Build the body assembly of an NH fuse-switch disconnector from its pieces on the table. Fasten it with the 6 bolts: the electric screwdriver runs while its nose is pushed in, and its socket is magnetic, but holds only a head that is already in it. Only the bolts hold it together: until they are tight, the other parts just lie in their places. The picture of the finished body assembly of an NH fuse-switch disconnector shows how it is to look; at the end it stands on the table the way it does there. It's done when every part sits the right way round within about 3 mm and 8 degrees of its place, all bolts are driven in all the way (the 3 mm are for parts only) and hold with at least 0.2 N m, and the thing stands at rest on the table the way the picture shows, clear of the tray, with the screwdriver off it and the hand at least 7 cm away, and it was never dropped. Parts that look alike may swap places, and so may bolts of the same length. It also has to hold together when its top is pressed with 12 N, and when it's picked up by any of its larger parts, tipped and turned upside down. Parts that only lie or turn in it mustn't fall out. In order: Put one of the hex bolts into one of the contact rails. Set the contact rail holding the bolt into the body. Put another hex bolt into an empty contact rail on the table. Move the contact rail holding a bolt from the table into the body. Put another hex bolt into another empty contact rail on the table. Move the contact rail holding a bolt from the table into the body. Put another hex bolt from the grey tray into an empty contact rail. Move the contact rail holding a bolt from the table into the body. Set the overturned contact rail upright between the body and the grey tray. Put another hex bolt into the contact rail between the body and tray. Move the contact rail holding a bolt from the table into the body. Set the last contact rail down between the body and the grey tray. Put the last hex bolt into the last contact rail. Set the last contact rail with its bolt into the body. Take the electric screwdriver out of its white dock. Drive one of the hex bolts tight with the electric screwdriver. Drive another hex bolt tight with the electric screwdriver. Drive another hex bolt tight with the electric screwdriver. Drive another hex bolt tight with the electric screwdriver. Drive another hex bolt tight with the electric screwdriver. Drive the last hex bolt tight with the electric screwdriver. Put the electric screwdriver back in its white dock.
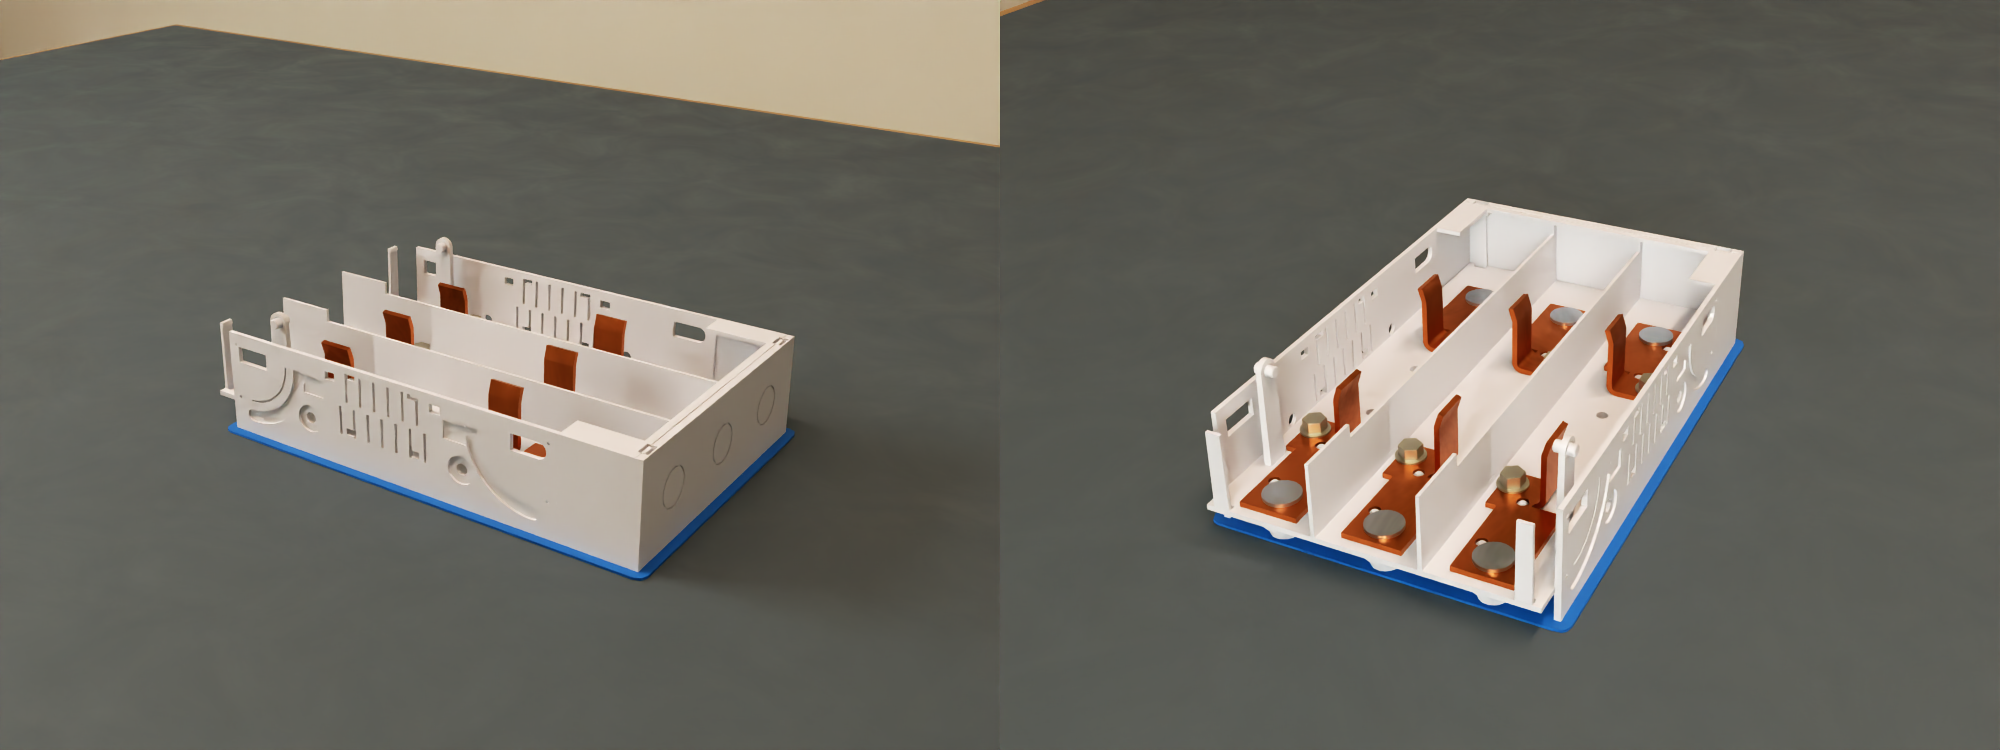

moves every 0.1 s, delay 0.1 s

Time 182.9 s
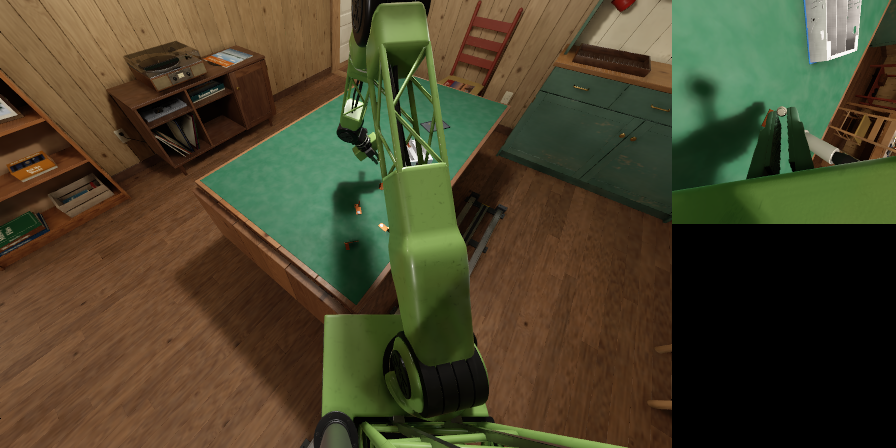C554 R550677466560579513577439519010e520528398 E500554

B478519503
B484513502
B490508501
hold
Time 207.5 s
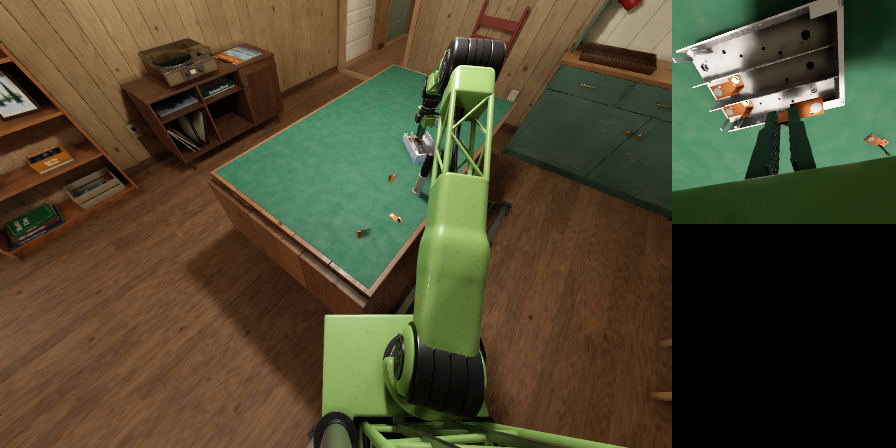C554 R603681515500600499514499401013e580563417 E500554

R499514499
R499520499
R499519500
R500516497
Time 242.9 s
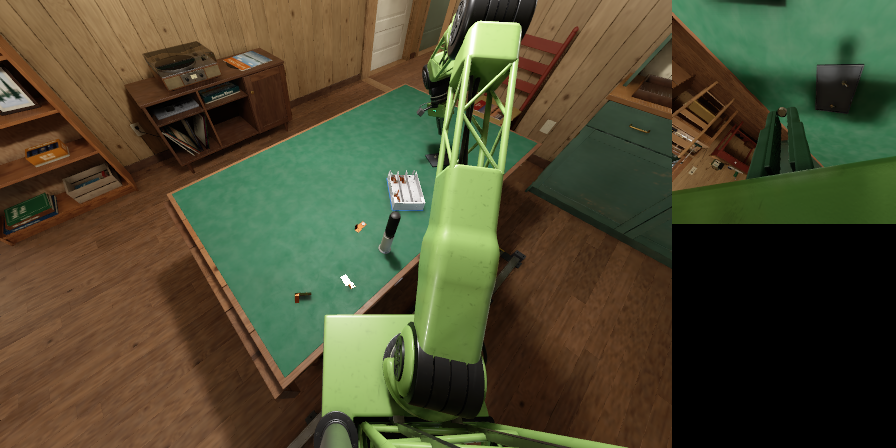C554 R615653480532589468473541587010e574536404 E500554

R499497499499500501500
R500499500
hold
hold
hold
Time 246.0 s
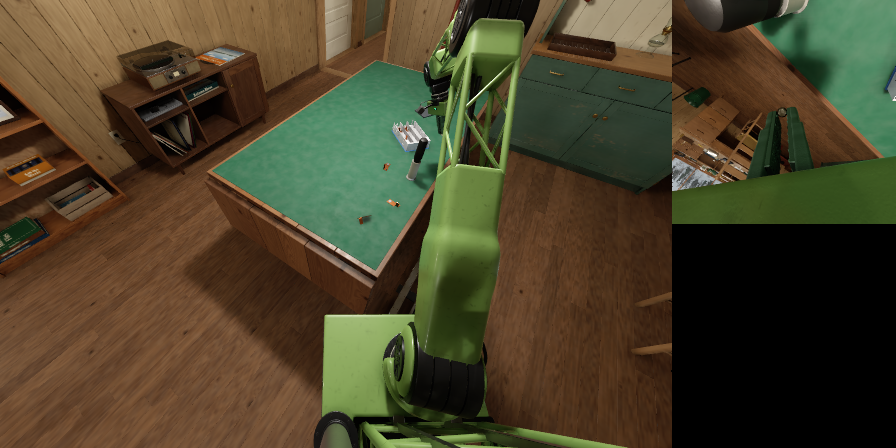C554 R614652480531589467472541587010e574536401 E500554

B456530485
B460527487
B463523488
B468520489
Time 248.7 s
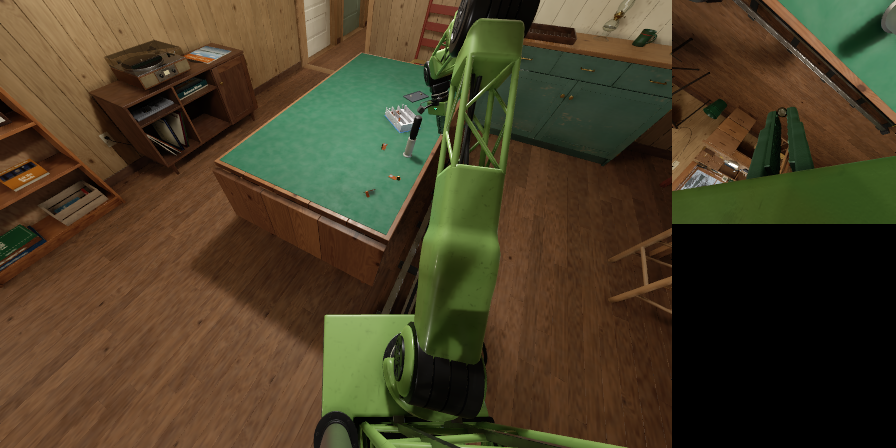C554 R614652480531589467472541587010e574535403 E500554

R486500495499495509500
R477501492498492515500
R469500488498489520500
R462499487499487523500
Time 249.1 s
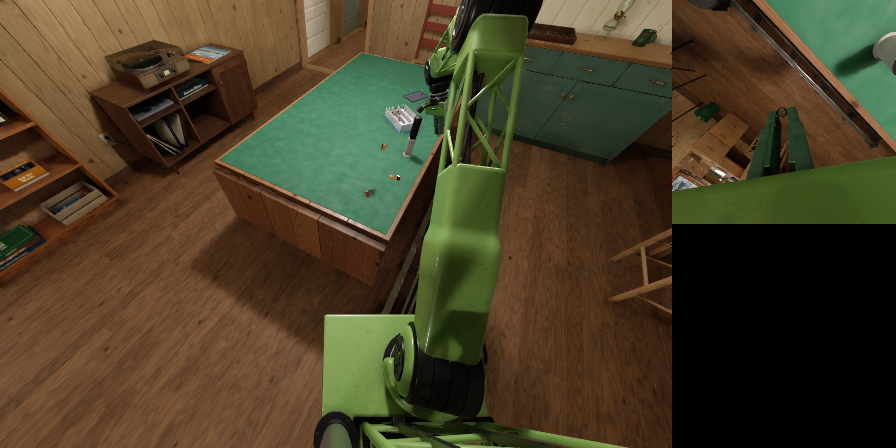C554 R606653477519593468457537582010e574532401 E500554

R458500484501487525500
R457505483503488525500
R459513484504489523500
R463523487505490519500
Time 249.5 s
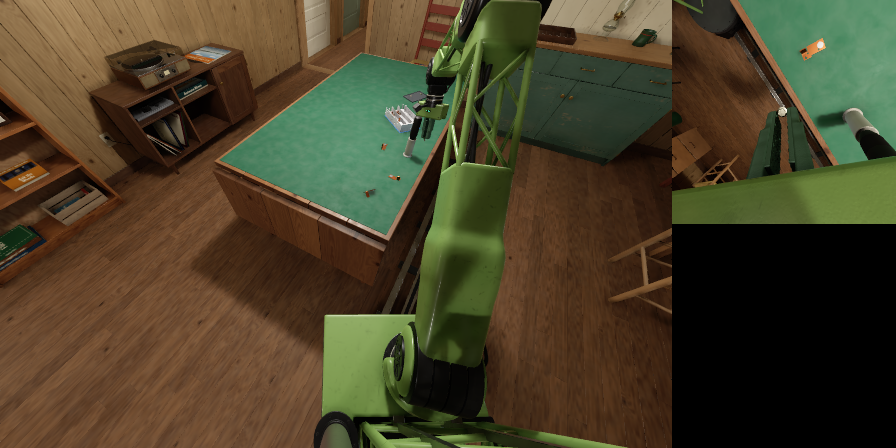C554 R588654470491595471432515571010e573526396 E500554

R469533490505493515500
R479539494504496511500
R489541497503497506500
R497542499
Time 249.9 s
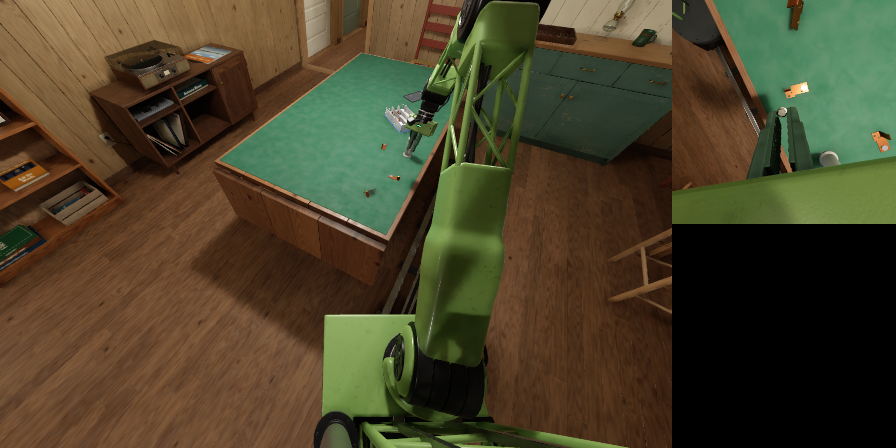C554 R576669466475594475423497564010e574531400 E500554

R500540501
R501536501
R501529501
R501519499
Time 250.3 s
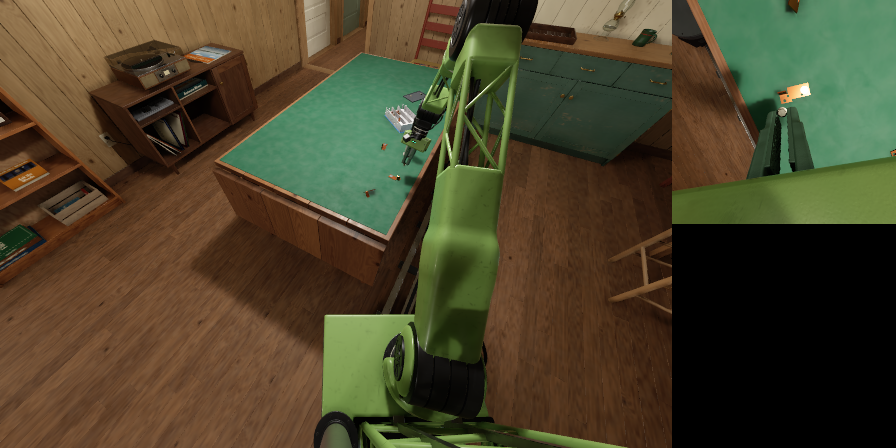C554 R575686466474593475423495563010e576541407 E500554

R500510499
R500504499
hold
hold
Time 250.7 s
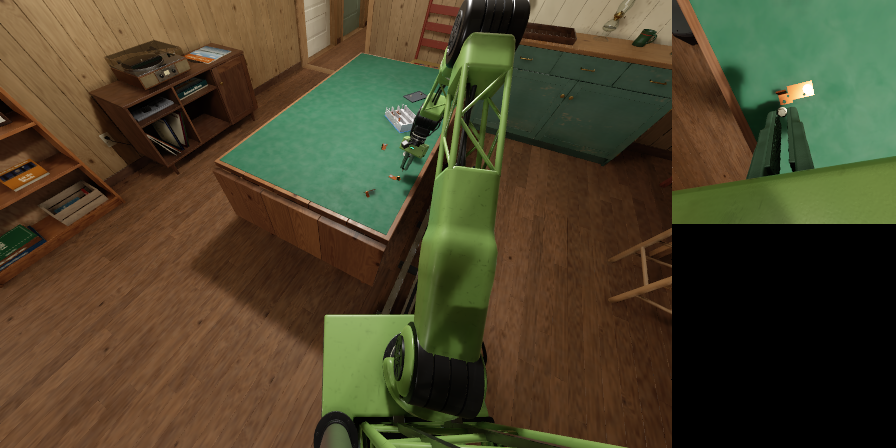C554 R576690466474594476423495564010e576543408 E500554

hold
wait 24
R498506499500501500500
R496518498
R495523498499501500500
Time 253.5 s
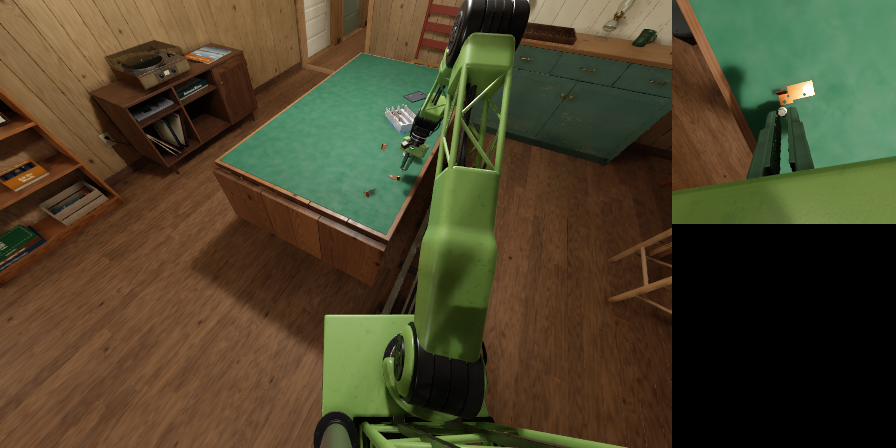C554 R575692466474594476423495564010e576545409 E500554

R497518498
R499510498
hold
hold
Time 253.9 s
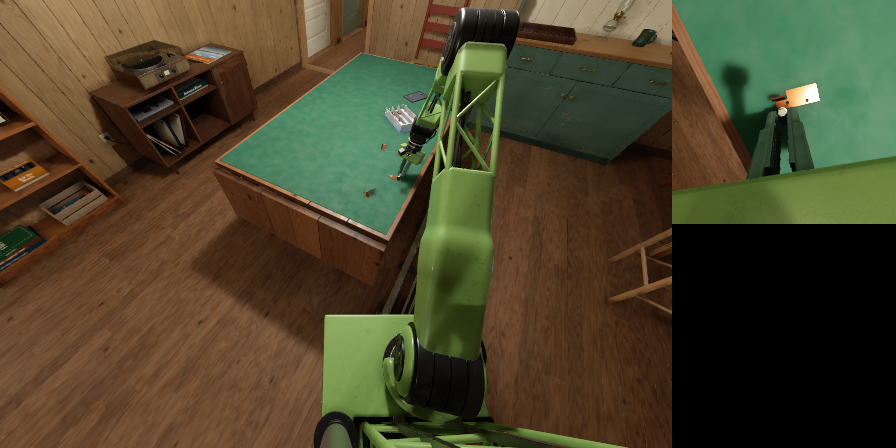C554 R574699465474593475424496565010e576548411 E500554

hold
hold
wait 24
R500502500
R500505500
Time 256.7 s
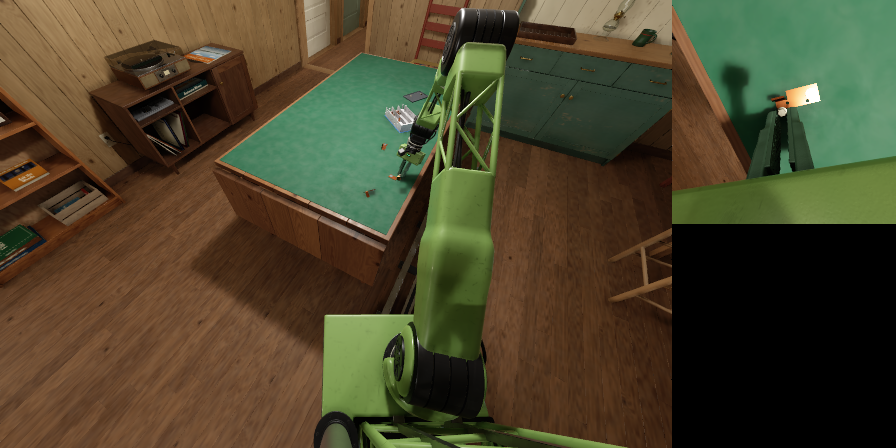C554 R574699465474593475424496565010e576548411 E500554

R500505500
hold
R500501500
R500501499
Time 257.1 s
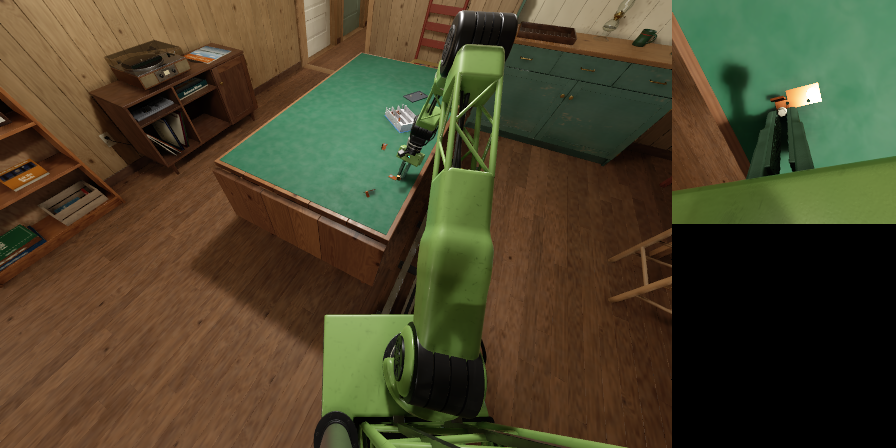C554 R574701465474593475424496565010e576549412 E500554

hold
R499499499
R499500500
R500501500
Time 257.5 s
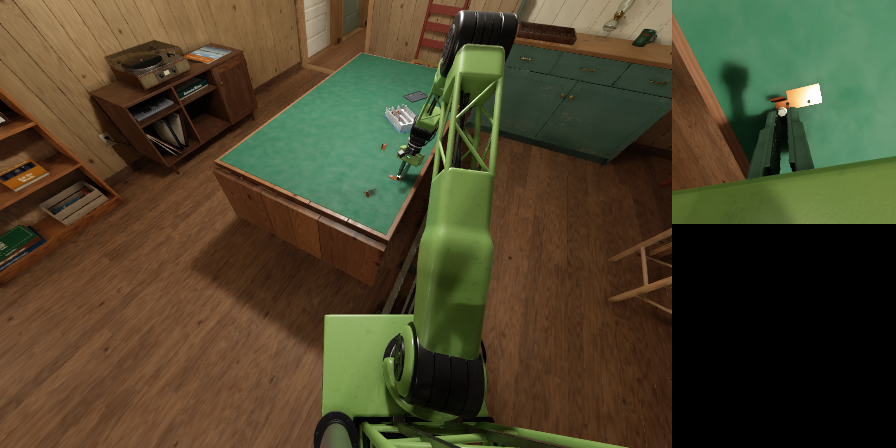C554 R574701465474593475424496565010e576549412 E500554

R501501501
hold
hold
hold
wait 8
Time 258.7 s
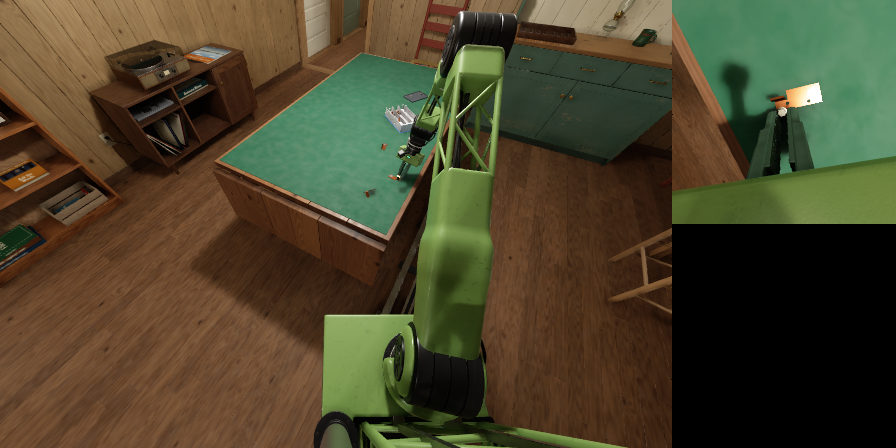C554 R574701465474593475424496565010e576550412 E500554

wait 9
R500500501500500500515
R500500501500500500506
R500500500500500500506
hold
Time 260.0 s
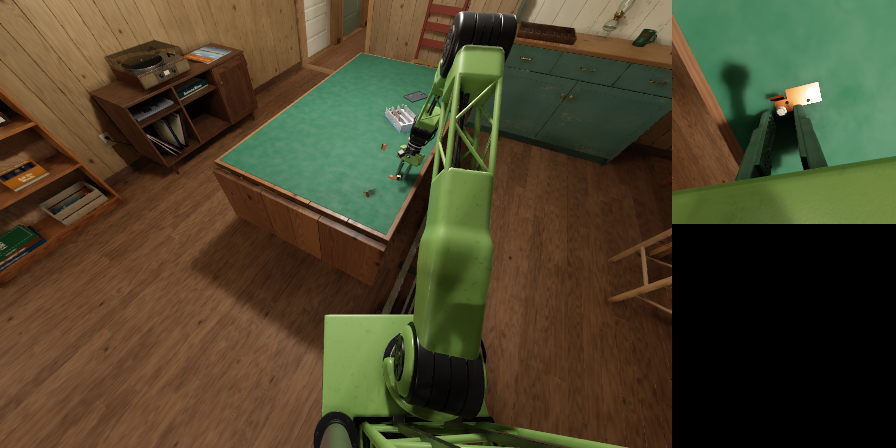C554 R574701465474593475424496565018e576550412 E500554

R500498500
R499498499503501498500
R498499497506501494500
R497500496508500492500
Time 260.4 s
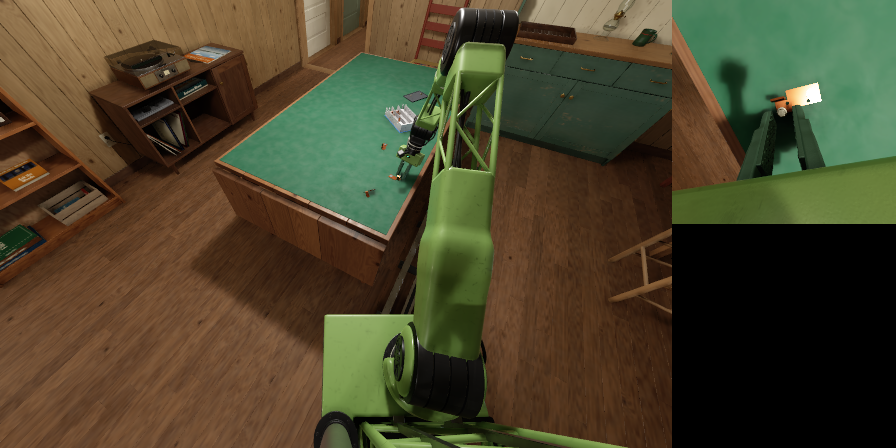C554 R574700465478595480424496565022e574546410 E500554

R497500497508500492500
R498499497508501491500
R498500497509501491500
R497500497508500491500
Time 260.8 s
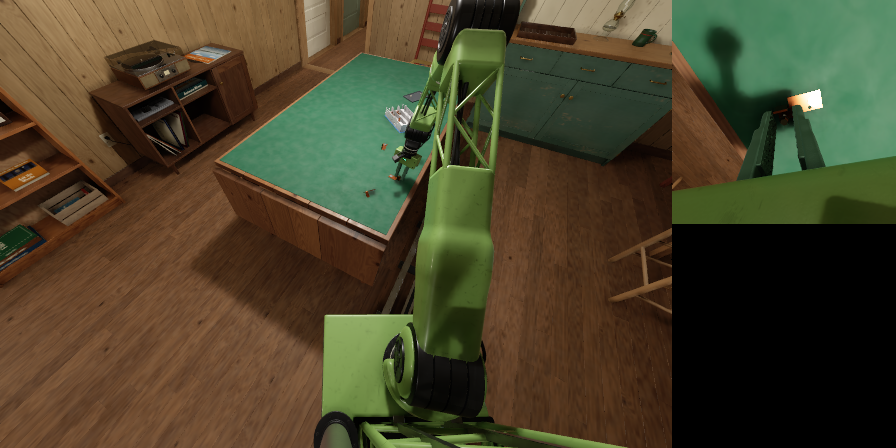C554 R572700463490599493424497565023e569539407 E500554

R498498496508500491500
R498499497506500493500
hold
hold
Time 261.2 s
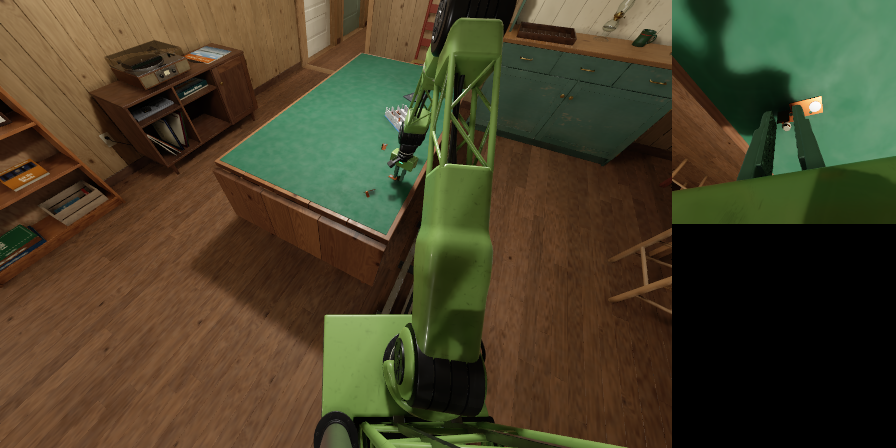C554 R571700462499600501424499565023e564536405 E500554

hold
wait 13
R500500500500500500478
hold
hold
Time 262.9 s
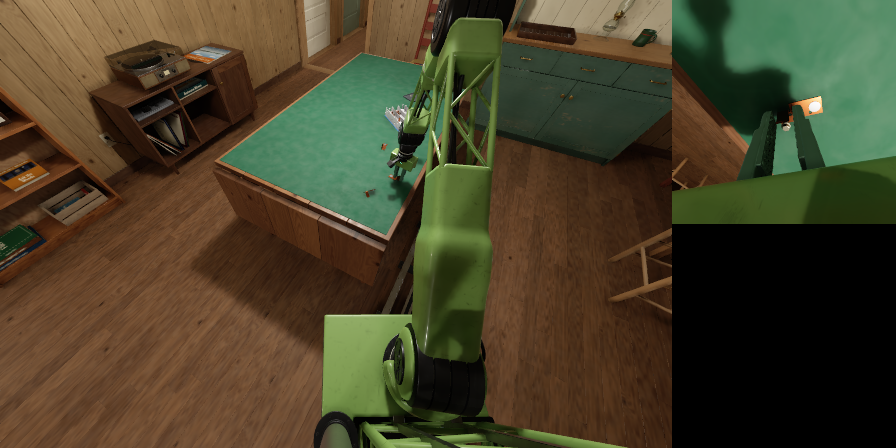C554 R571700462499600501424499565017e564536405 E500554

hold
hold
hold
hold
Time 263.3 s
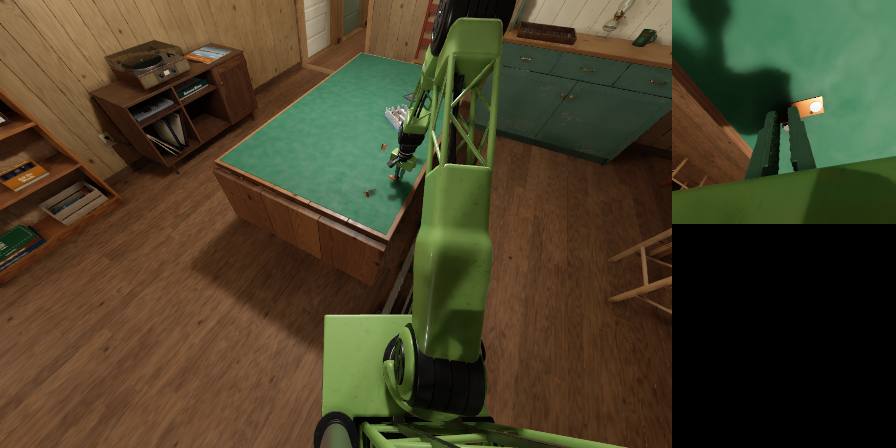C554 R571700462499600501424499565013e564536405 E500554

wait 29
R500499500
R500496500
R500492500
R500488500
R500486500
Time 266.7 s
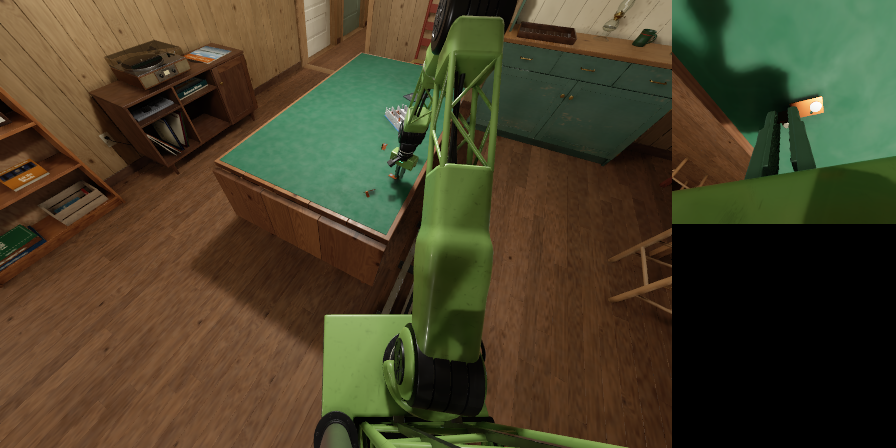C554 R571697462499600501424499565013e564533404 E500554

R500486500
R498484498500502500500
R495476494500506500500
R491468489500511500500
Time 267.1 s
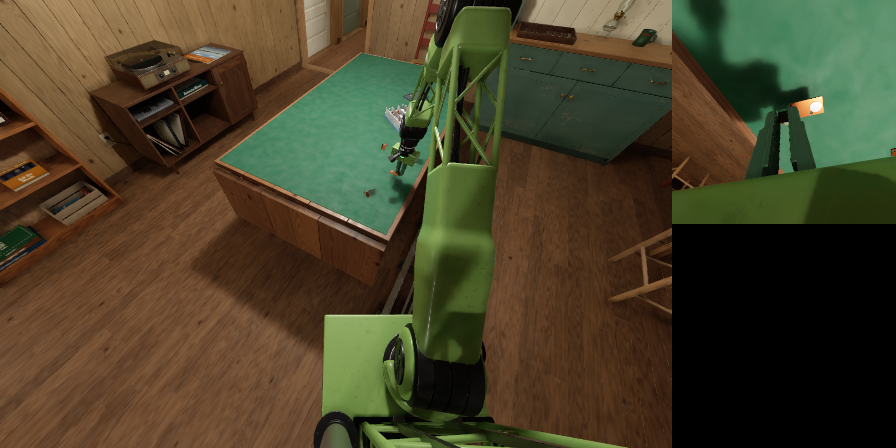C554 R571690461500600501426499567013e563527399 E500554

R485463481500518500500
R479462474500525501500
R475463471499529501500
R474465471499529501500
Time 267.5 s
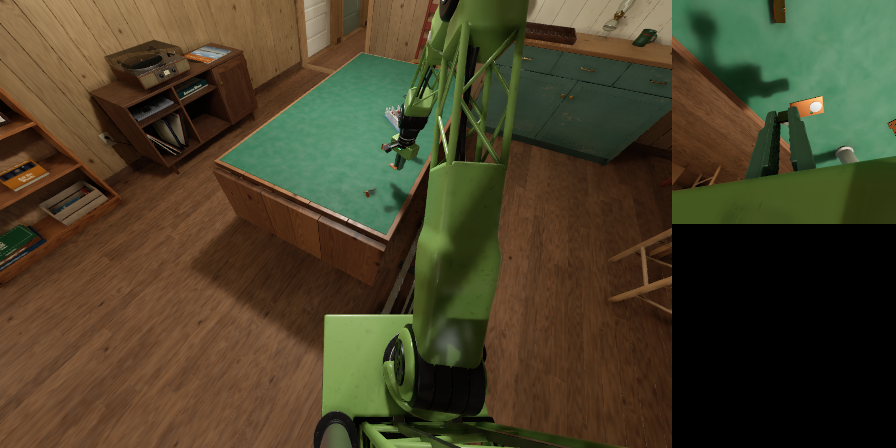C554 R564674453499600502450498587013e556512387 E500554

R476465472499527500500
R482463475499523500500
R487462483499517501500
R492462490499510501500
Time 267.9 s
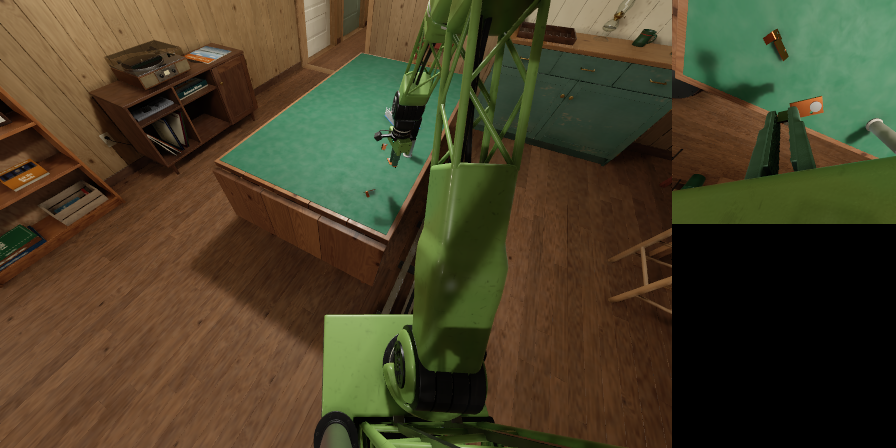C554 R555658441500600502487498599013e551498372 E500554

R496463496499504500500
R498464501
R500465502
R501469502
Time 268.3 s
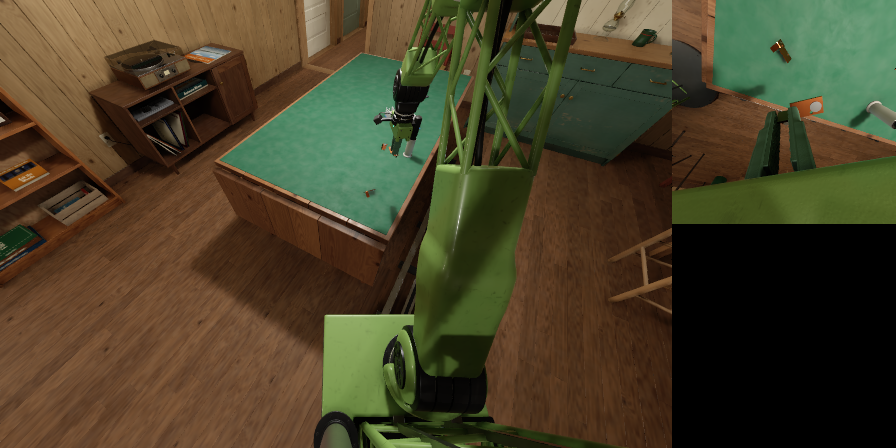C554 R553641440500600501493499600013e549490361 E500554

R501478502
R500487502
hold
hold
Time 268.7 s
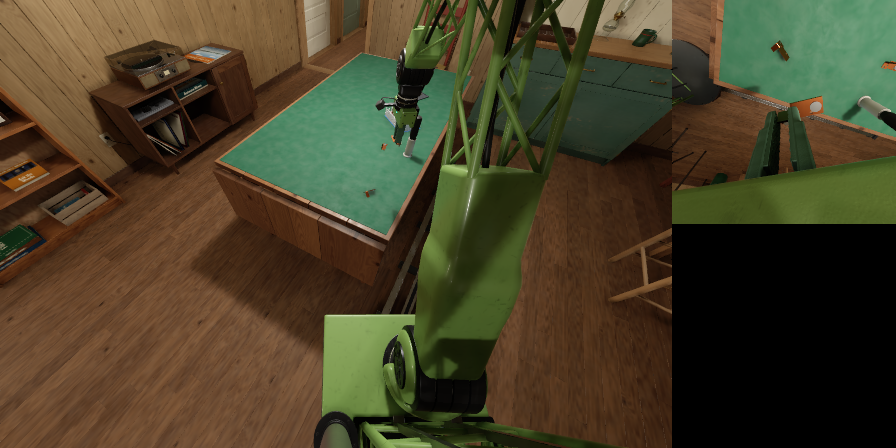C554 R553632440500600501493499600013e549487357 E500554

R500500500
hold
hold
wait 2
B502499500
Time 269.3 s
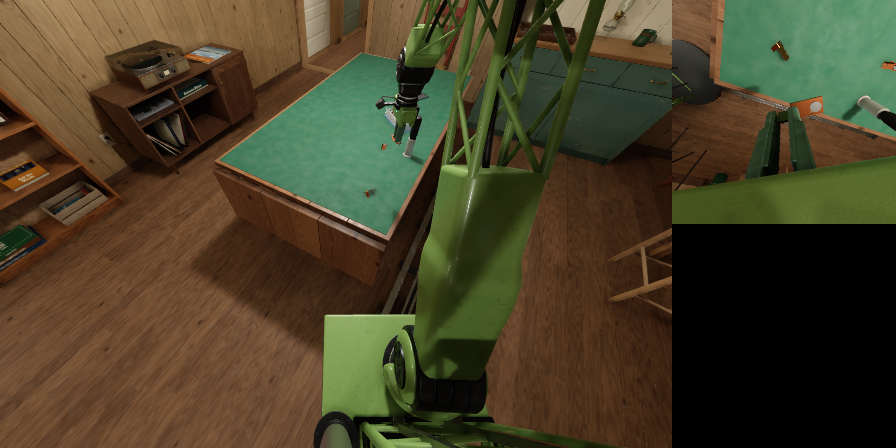C554 R553632440500600501493499600013e549487357 E500554

B505497501
B511493503
B516490504
B521488505
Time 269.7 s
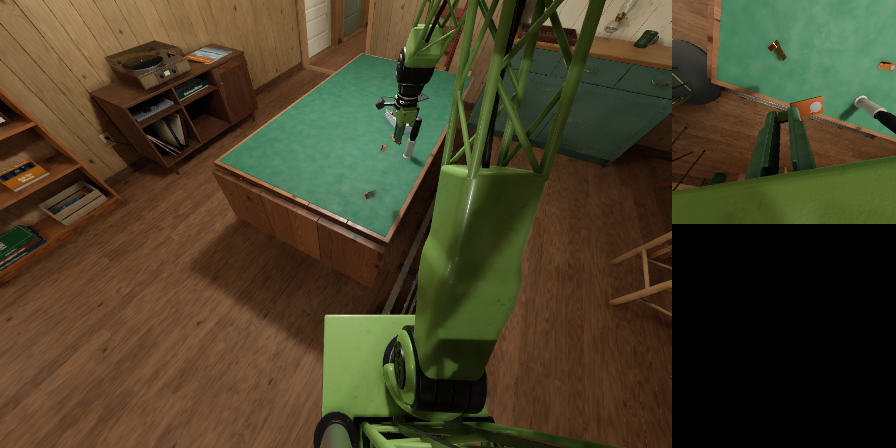C554 R553632440500600501493499600013e549487357 E500554

B526486506
B530482507
B534479508
B538477509
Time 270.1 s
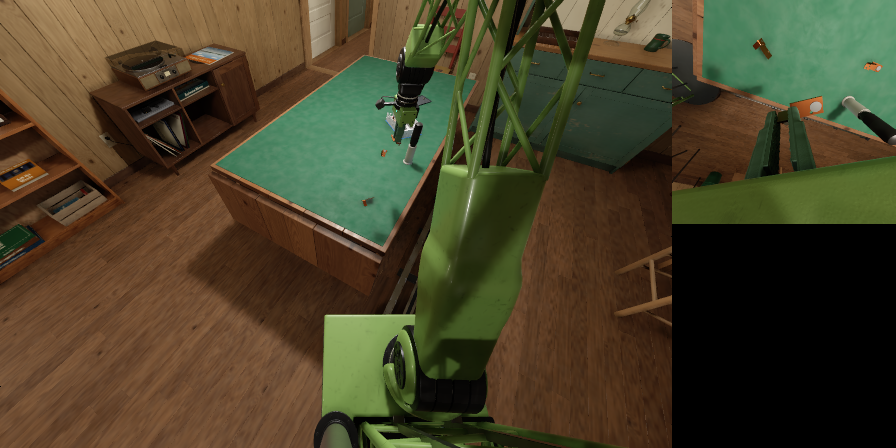C554 R553632440500600501493499600013e549487358 E500554

B542474510
B546471511
B548469511
B551467512
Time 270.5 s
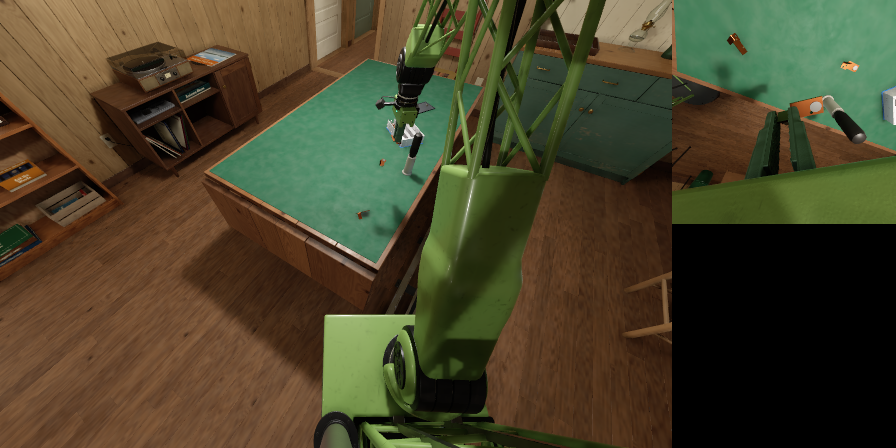C554 R553632440500600501493499600013e549487357 E500554

B553465513
B555463513
B556461513
B556460514
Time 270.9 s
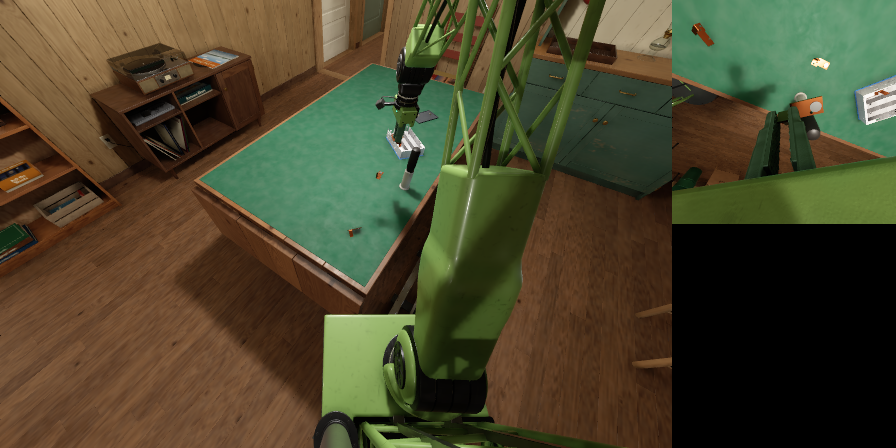C554 R553632440500600501493499600013e549487357 E500554

B557459514
B557457514
B557457514
B557457514
